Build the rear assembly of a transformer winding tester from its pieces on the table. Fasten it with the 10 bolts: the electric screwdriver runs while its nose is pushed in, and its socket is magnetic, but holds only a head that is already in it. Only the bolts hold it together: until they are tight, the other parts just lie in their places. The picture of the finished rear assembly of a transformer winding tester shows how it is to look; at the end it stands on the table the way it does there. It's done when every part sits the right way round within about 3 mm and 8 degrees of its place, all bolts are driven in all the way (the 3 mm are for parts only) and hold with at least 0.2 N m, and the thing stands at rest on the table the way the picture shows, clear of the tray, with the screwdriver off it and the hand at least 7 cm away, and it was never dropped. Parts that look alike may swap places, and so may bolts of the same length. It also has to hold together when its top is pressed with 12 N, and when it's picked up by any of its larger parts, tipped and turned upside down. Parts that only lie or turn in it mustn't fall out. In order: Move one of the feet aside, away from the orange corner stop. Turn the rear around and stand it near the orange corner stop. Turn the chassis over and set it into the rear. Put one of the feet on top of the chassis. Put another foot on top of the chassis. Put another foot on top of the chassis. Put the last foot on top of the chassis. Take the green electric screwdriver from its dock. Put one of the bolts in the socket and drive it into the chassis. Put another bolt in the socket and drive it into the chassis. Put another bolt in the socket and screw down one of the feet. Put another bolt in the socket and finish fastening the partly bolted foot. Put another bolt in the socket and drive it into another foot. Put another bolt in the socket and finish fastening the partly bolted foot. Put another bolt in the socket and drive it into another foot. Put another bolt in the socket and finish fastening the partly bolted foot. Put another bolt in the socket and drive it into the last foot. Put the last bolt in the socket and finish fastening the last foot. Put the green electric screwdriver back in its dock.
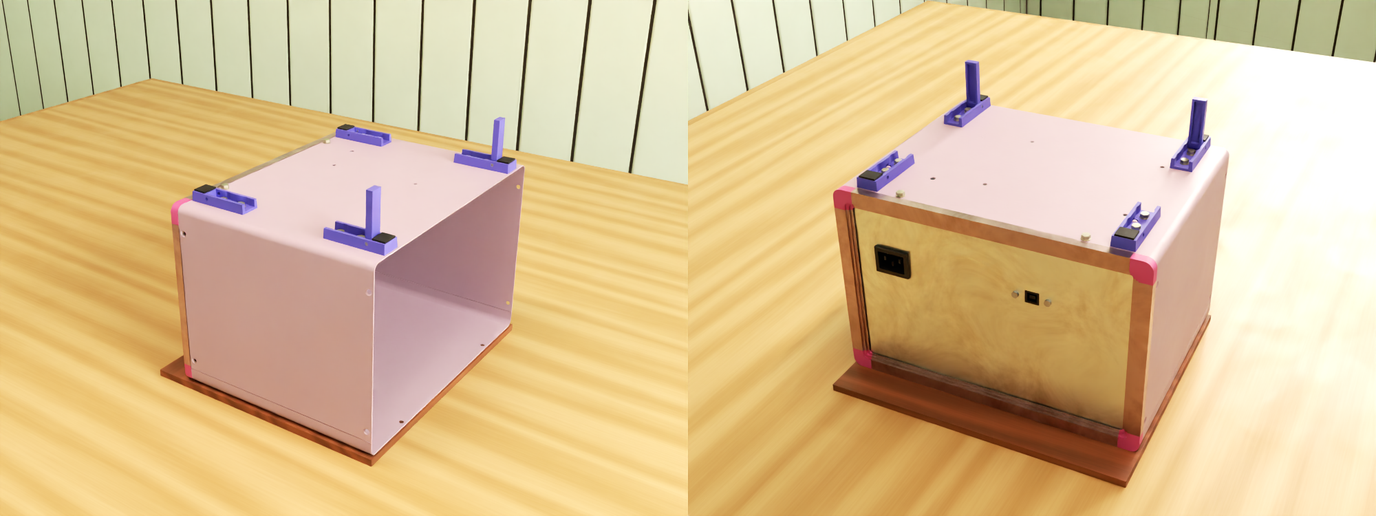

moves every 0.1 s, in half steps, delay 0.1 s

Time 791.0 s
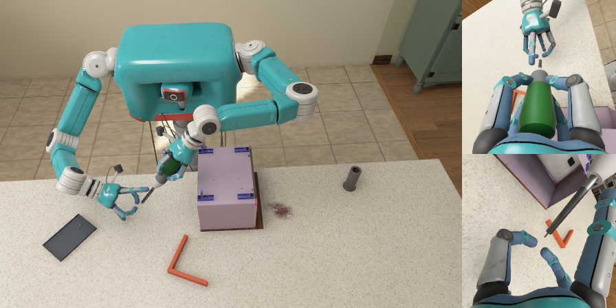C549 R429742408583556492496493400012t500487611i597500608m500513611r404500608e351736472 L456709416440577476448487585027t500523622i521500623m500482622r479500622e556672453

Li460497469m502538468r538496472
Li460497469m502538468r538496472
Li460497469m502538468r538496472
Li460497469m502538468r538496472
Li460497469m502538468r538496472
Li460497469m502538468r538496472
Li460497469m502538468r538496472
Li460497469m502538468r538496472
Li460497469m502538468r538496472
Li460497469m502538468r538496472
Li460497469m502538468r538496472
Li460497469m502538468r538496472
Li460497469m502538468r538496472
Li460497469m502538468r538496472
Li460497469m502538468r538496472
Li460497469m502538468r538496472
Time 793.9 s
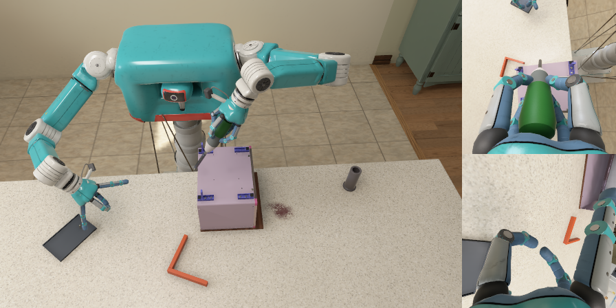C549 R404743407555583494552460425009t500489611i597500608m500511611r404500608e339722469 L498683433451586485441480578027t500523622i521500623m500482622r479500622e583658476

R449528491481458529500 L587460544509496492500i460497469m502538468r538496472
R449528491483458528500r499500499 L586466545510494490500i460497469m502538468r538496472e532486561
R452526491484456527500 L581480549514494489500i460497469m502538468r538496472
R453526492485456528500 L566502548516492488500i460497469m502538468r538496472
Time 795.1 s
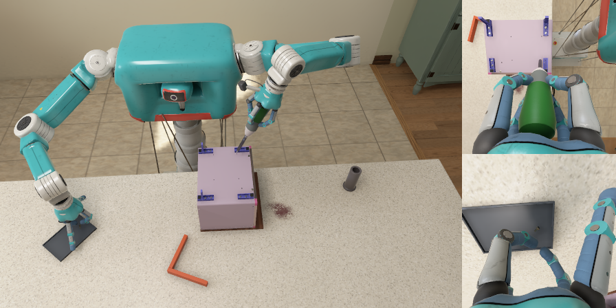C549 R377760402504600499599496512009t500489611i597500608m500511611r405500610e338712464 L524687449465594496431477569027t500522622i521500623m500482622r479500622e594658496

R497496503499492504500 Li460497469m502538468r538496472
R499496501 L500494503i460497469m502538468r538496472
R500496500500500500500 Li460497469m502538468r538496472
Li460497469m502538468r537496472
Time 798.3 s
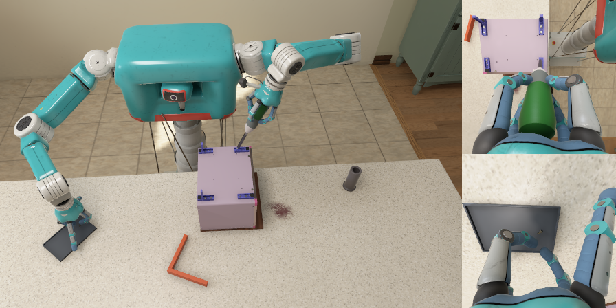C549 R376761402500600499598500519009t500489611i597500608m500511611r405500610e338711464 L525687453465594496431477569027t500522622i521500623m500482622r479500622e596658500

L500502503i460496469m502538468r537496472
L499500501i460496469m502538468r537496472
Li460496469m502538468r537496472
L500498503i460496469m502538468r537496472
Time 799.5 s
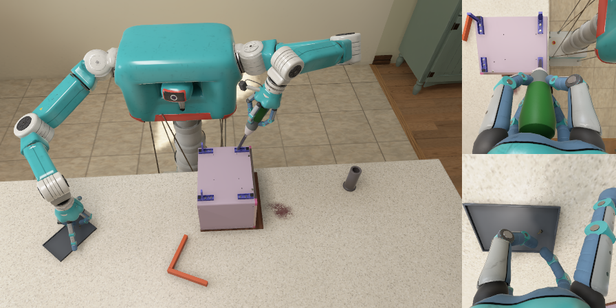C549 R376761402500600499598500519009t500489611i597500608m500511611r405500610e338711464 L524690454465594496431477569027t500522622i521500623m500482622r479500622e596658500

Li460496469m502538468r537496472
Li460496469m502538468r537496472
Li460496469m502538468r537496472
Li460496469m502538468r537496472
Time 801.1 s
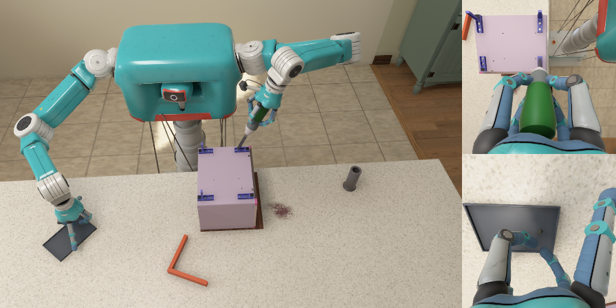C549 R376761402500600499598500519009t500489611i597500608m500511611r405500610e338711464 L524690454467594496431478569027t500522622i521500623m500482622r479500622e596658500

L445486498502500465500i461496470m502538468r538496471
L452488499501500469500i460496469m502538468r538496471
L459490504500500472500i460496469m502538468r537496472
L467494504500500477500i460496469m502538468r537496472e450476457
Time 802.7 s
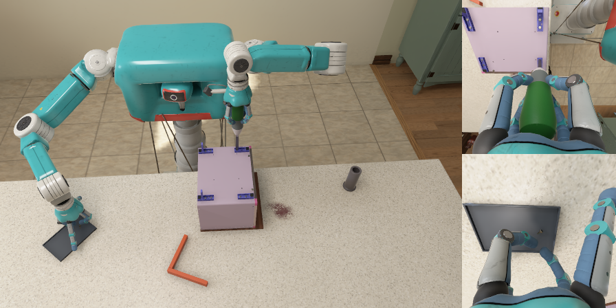C549 R376761402500600499598500519009t500489611i597500608m500511611r405500610e338711464 L510689454501600498427502568027t500523622i521500623m500482622r479500622e577650475

L500504503i460496470m502536471r537496472
Li460496470m502537470r537496472
L501504501i460496470m502537470r537496472
Li460496470m502537470r537496472
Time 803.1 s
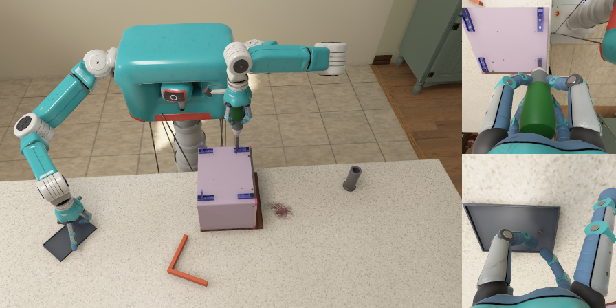C549 R376761402500600499598500519009t500489611i597500608m500511611r405500610e338711464 L510689454501600497427502568027t500523622i521500623m500482622r479500622e577650475

L500504503i460496470m502537470r537496472
L500504503i460496470m502537470r537496472
Li460496470m502537470r537496472
Li460496470m502537471r537496472
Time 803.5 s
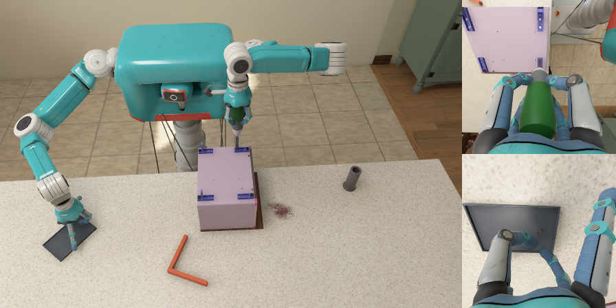C549 R376761402500600499598500519009t500489611i597500608m500511611r405500610e338711464 L510690454501600497427502568027t500523622i521500623m500482622r479500622e578650475

Li460496470m502537470r537496472
L500504503i460496470m502537470r537496472
Li460496470m502537470r537496472
Li460496470m502537470r537496472
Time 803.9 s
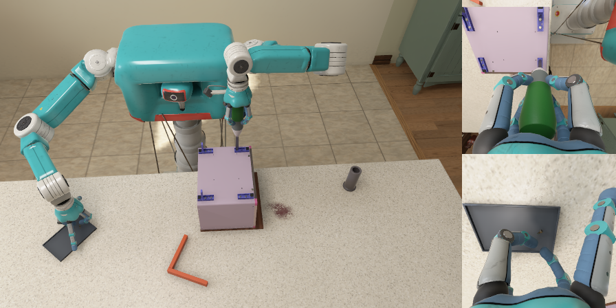C549 R376761402500600499598500519009t500489611i597500608m500511611r405500610e338711464 L510690454501600497427502568027t500523622i521500623m500482622r479500622e578650475

L500504503i460496470m502537470r537496472
Li460496470m502537470r537496472
Li460496470m502537471r537496472
L500504503i460496470m502537471r537496472
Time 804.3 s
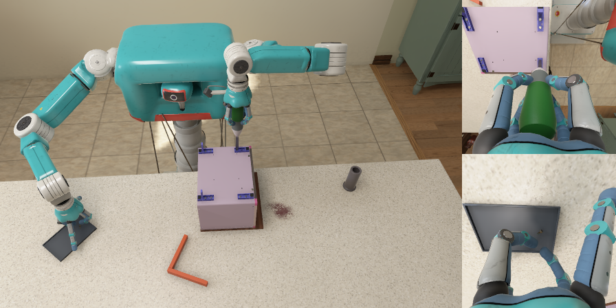C549 R376761402500600499598500519009t500489611i597500608m500511611r405500610e338711464 L510690454501600497427502568027t500523622i521500623m500482622r479500622e578650475

Li460496470m502537470r537496472
Li460496470m502537470r537496472
L500504503i460496470m502537470r537496472
Li460496470m502537471r537496472
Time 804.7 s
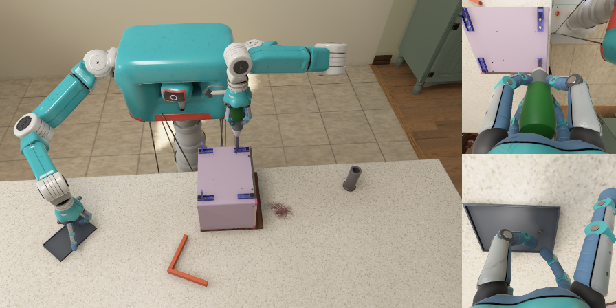C549 R376761402500600499598500519009t500489611i597500608m500511611r405500610e338711464 L510690454501600497427502568027t500523622i521500623m500482622r479500622e578650475

Li460496470m502537471r537496472
L500504503i460496470m502537471r537496472
Li460496470m502537470r537496472
Li460496470m502537470r537496472
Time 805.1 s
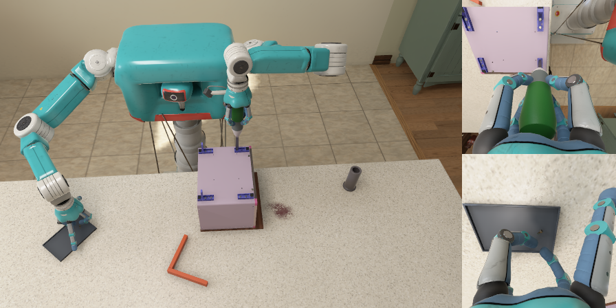C549 R376761402500600499598500519009t500489611i597500608m500511611r405500610e338711464 L510690454501600497427502568027t500523622i521500623m500482622r479500622e578650475

L501504501i461496470m502536471r537496472
Li460496469m502536471r537496472
Li460496469m502537470r537496472
L500504503i460496470m502537470r537496472
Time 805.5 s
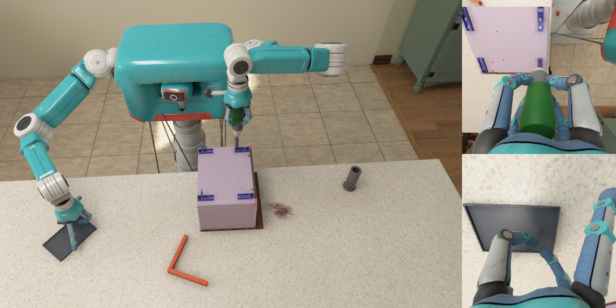C549 R376761402500600499598500519009t500489611i597500608m500511611r405500610e338711464 L510690454501600497426502568027t500523622i521500623m500482622r479500622e578651475

Li461496470m502537470r537496472e483610433
Li461496470m502536471r537496472
L503504497i460496469m502536471r537496472
L501494501i460496469m502536471r537496472e499506499
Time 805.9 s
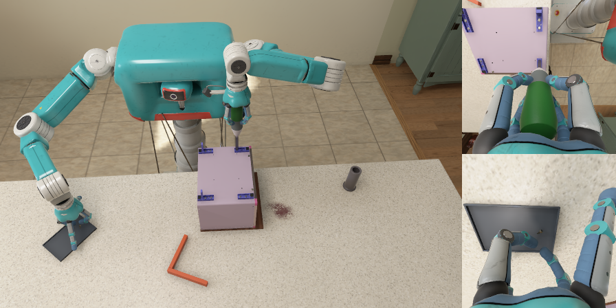C549 R376761402500600499598500519009t500489611i597500608m500511611r405500610e338711464 L510690454501600497427502568027t500523622i521500623m500482622r479500622e576662468

L500486506i461496470m502537469r537496472
L500482503i461496470m502537469r537496472e500478508
L500470500i460496469m502538468r538496472e500468511
L500454503i460496469m502538468r537496472e498458516
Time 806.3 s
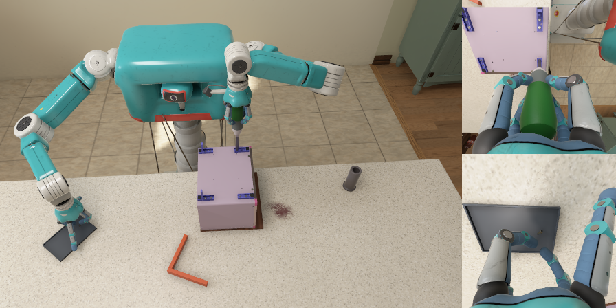C549 R376761402500600499598500519009t500489611i597500608m500511611r405500610e338711464 L510689453501600498427502568027t500523622i521500623m500482622r479500622e576661468

L501454504i460496469m502538468r537496472e500460517
L506464503i461496470m502538469r537496472e503468517
L506476503i461496470m502538469r537496472
L503486503i460496469m502538468r537496472
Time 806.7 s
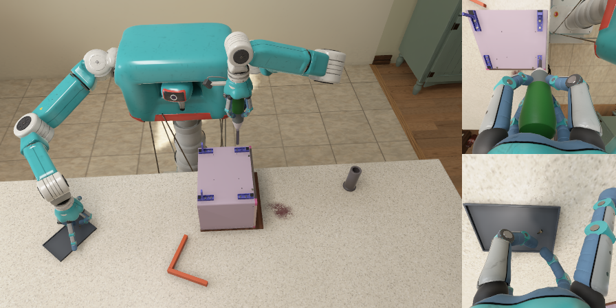C549 R376761402500600499598500519009t500489611i597500608m500511611r405500610e338711464 L511681454501600498427502568027t500523622i521500623m500482622r479500622e575653471

Li460496469m502538468r537496472
Li460496469m502538468r537496472
Li460496470m502538468r537496472
Li461496470m502538468r537496472
Li460496470m502538468r537496472
Li460496469m502538468r537496472
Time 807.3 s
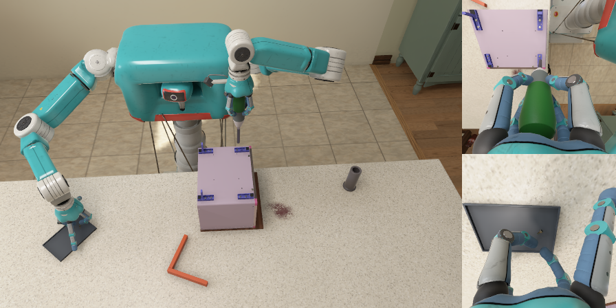C549 R376761402500600499598500519009t500489611i597500608m500511611r405500610e338711464 L511680454501600498427502568027t500523622i521500623m500482622r479500622e576653472

Li460496469m502538467r537496472
Li460496470m502538468r537496472
Li460496470m502538468r537496472
Li460496470m502538468r537496472
Li460496469m502538467r537496472
Li460496469m502538467r537496472
Li460496469m502538467r537496472
Li460496469m502538467r537496472
Li460496469m502538467r537496472
Li460496469m502538467r537496472
Li460496469m502538467r537496472
Li460496469m502538467r537496472
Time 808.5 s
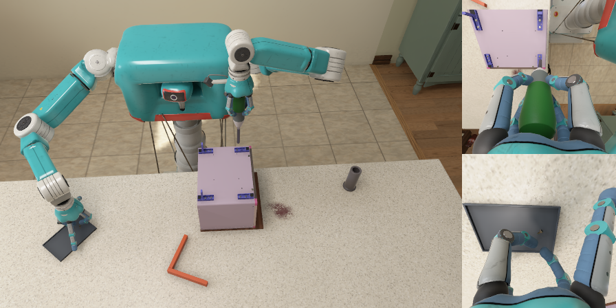C549 R376761402500600499598500519009t500489611i597500608m500511611r405500610e338711464 L511680454501600498427502568027t500523622i521500623m500482622r479500622e576653472

Li460496469m502538467r537496472
Li460496469m502538467r537496472
Li460496469m502538467r537496472
Li460496469m502538467r537496472
Li460496469m502538467r537496472
Li460496469m502538467r537496472
Li460496469m502538467r537496472
Li460496469m502538467r537496472
Li460496469m502538467r537496472
Li460496469m502538467r537496472
Li460496469m502538467r537496472
Li460496469m502538467r537496472
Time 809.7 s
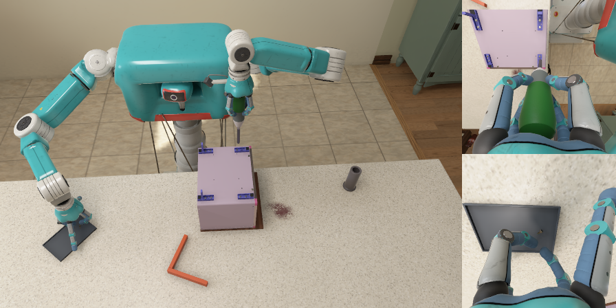C549 R376761402500600499598500519009t500489611i597500608m500511611r405500610e338711464 L511680454501600498427502568027t500523622i521500623m500482622r479500622e576653472

Li460496469m502538467r537496472
Li460496469m502538467r537496472
Li460496469m502538467r537496472
Li460496469m502538467r537496472
Li460496469m502538467r537496472
Li460496469m502538467r537496472
Li460496469m502538467r537496472
Li460496469m502538467r537496472
Li460496469m502538467r537496472
Li460496469m502538467r537496472
Li460496469m502538467r537496472
Li460496469m502538467r537496472
Li460496469m502538467r537496472
Li460496469m502538467r537496472
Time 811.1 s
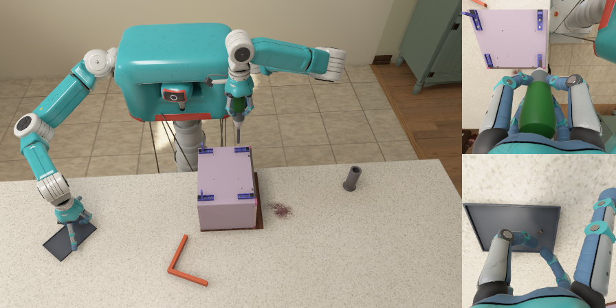C549 R376761402500600499598500519009t500489611i597500608m500511611r405500610e338711464 L511680454501600498427502568027t500523622i521500623m500482622r479500622e576653472

Li460496469m502538467r537496472
Li460496469m502538467r537496472
Li460496469m502538467r537496472
Li460496469m502538467r537496472
Li460496469m502538467r537496472
Li460496469m502538467r537496472
Li460496469m502538467r537496472
R500498503 Li460496469m502538467r537496472
R499508504500496500500 Li460496469m502538467r537496472
R497516506500494500500 Li460496469m502538467r537496472
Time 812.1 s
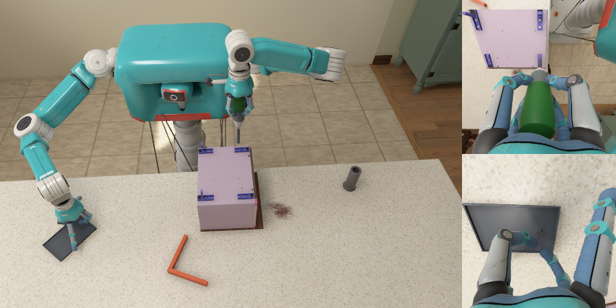C549 R376761402500600499598500519009t500489611i597500608m500511611r405500610e338711464 L511680454501600498427502568027t500523622i521500623m500482622r479500622e576653472

R496520504500494500500 Li460496469m502538467r537496472
R494520503500494500500 Li460496469m502538467r537496472
R494516503 Li460496469m502538467r537496472
R499512504 Li460496469m502538467r537496472
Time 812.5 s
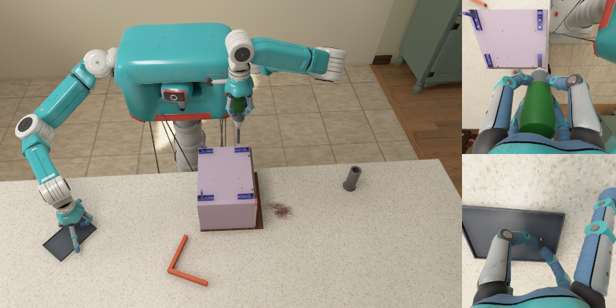C549 R375766402500600499597500524009t500489611i597500608m500511611r405500610e338713465 L511680454501600498427502568027t500523622i521500623m500482622r479500622e576653472

R501508504 Lt500477488i460496470m502538467r537496473
R500504503 Li460496470m502538467r537496473
Li460496469m502538467r537496473
R500498503 Li460496469m502538467r537496473
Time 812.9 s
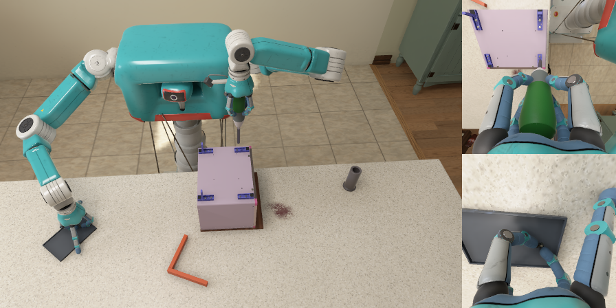C549 R375768403500600499597500524009t500489611i597500608m500511611r405500610e338714465 L511680454501600498427502568027t500523622i521500623m500482622r479500622e576653472

Li460496469m502538467r537496472
Li460496469m502538467r537496472
Li460496469m502538467r537496472
Rt500500501 Li460496469m502538467r537496472
R499498501 Li460496469m502538467r537496472
R499500501t500502501m500498501 Li460496469m502538467r537496472
R500502503t500505500m500496500 Li460496469m502538467r537496472
Rm500495500 Li460496469m502538467r537496472
Rt500504500m500495500 Li460496469m502538467r537496472
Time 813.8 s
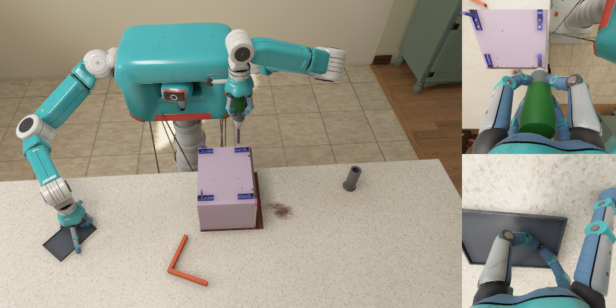C549 R375768403500600499597500524005t500491611i597500608m500510611r405500610e338714465 L511680454501600498427502568027t500523622i521500623m500482622r479500622e576653472

R499502501t500504501m500496501 Li460496469m502538467r537496472
R499504501t500500501m500500501 Li460496469m502538467r537496472
Rt500502498i498500501m500497497r500500499 Li460496469m502538467r537496472
R500504503i497500503m500496496r502500501 Li460496470m502538467r537496473
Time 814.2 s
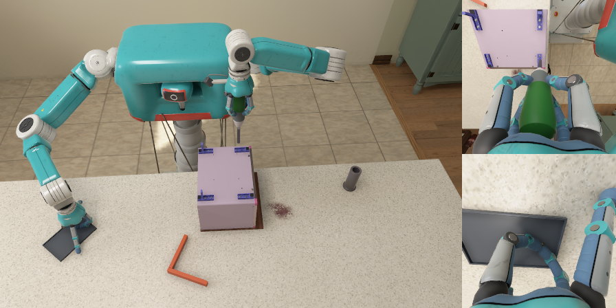C549 R375768403500600499597500524000t500495611i597500608m500506611r405500610e338714465 L511680454501600498427502568027t500523622i521500623m500482622r479500622e576653472

Rt500503498i496500504m500495497r503500502 Li460496470m502538467r537496473
Ri497500502r502500501 Li460496469m502538467r537496473
R499502501i498500502 Li460496469m502538467r537496473
Ri498500502r499500500 Li460496469m502538467r537496473
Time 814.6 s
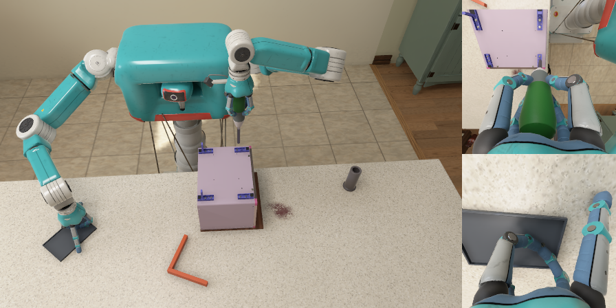C549 R375769403500600499597500524000t500495610i591500613m500506610r410500614e338714465 L511680454501600498427502568027t500523622i521500623m500482622r479500622e576653472

Ri496500503m500494497 Li460496469m502538467r537496472
Ri498500502 Li460496469m502538467r537496472
Rr501500501 Li460496470m502538467r537496473
Rr503500502 Li460496470m502538467r537496473
Li460496469m502538467r537496473
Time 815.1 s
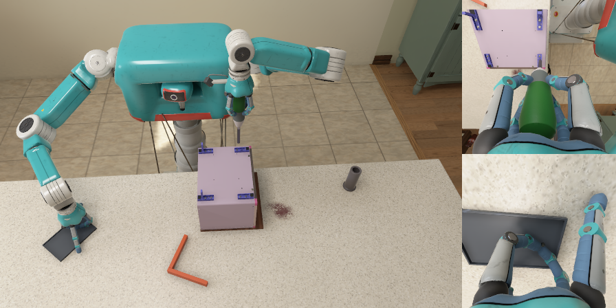C549 R375769403500600499597500524000t500495610i590500614m500506610r409500613e338714465 L511680454501600498427502568027t500523622i521500623m500482622r479500622e576653472

Rr501500501 Li460496469m502538467r537496473
Rr503500502 Li460496469m502538467r537496473
Li460496469m502538467r537496473
Rr501500501 Li460496469m502538467r537496473
Rr503500502 Li460496469m502538467r537496473
Rr503500502 Li460496469m502538467r537496473
Rr501500501 Li460496469m502538467r537496473
Rr502500501 Li460496469m502538467r537496473
Li460496469m502538467r537496473
Rr501500501 Li460496469m502538467r537496473
Rr504500502 Li460496469m502538467r537496473
Li460496469m502538467r537496473
Rr502500501 Li460496469m502538467r537496473
R500504503r505500503 Li460496469m502538467r537496473
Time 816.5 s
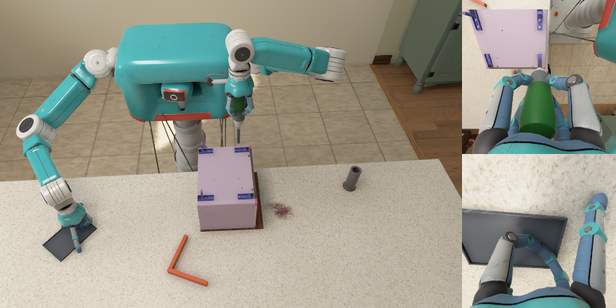C549 R375769403500600499597500524000t500495610i590500614m500506610r411500614e338714465 L511680454501600498427502568027t500523622i521500623m500482622r479500622e576653472

Rr504500503 Li460496469m502538467r537496473
Li460496469m502538467r537496473
R500492503501504499500 Li460496469m502538467r537496473
R501476501501510496500 Li460496469m502538467r537496473
R506460500502522487500t500504498m500494496r504500503 Li460496469m502538467r537496473
R511452500503536480500t500504497m500493495r504500502 Li460496469m502538467r537496473
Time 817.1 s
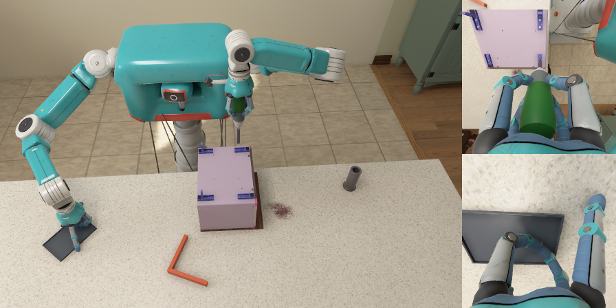C549 R375766403503600500598497519000t500495611i589500615m500506611r414500617e338714465 L511680453501600498427502568027t500523622i521500623m500482622r479500622e576653472

R518452502506544477500t500505496i499500501m500492494 Li460496469m502538467r537496473
R527452502507546476500t500506496m500491493r503500502 Li460496469m502538467r537496473
R538456505510544476500i498500501m500490493r505500502 L490484496497500506500i460496469m502538467r537496473e498484507
R547462508512544475500i498500502r505500503 L473468487494500514500i460496469m502538467r537496473e496472510
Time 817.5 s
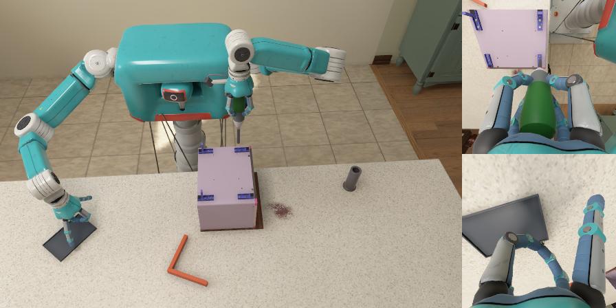C549 R381756403520598500597480486000t500495611i588500616m500506611r418500619e337713466 L511680453500600498427501568027t500523622i521500623m500482622r479500622e576653472

R552466508515544475500t500506495m500490492 L452468474491498522500i460496469m502538467r537496473
R555470508517544475500i496500502r503500502 L433482462490498530500i460496469m502538467r537496473
R559472507519542476500 L423502455490498530500i460496469m502538467r537496473
R561474508520540475500i496500502 L419518456490498527500i460496470m502538467r537496473
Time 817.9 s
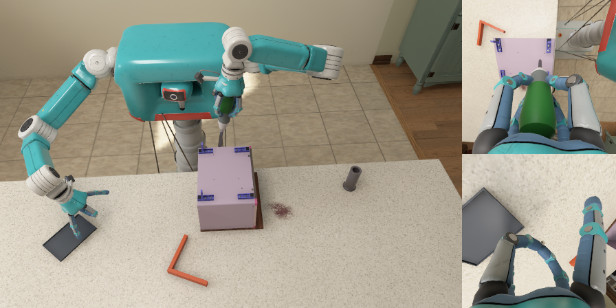C549 R393750404538593502582468453000t500495611i584500618m500506611r423500621e339715465 L499676446483598491426493567027t500523622i521500623m500482622r479500622e573650471

R562476509522540476500i495500502 L421532459490498524500i460496469m502538467r537496473
R566482511524540476500i495500502 L427542462490498524500i460496469m502538467r537496473
R566486508527538476500i495500502 L433548462491498522500i460496469m502538467r537496473
R565488507527538476500i496500502 L431552461491500522500i460496469m502538467r537496473
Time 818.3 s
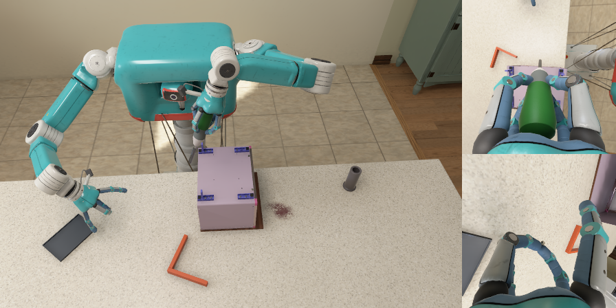C549 R407746406554584504558466426000t500495611i578500620m500506611r424500622e343720465 L482685437466593484427485567027t500523622i521500623m500482622r479500622e567656463

R559488507529536475500 L431554461491500522500i460496469m502538467r537496473
R555486508530534476500 L436556462493498521500i460496469m502538467r537496473
R549488505531532478500 L440556464493498521500i460496469m502538467r537496473
R544488505531530478500 L447556465493500521500i460496469m502538467r537496473
